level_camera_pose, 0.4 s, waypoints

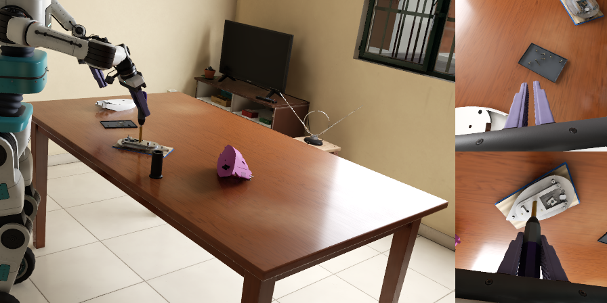R -263 571 2053, 37 89 28, -62 1 79, 29. L -507 570 2431, 51 83 -23, -42 0 -91, 11. Base. Camera 726, 4 32 95, 99 -12 0
R434643763537589528438501579029 L373643858551583477458500409011 B500500500

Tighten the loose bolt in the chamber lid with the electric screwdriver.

R434645763536589529439500579019
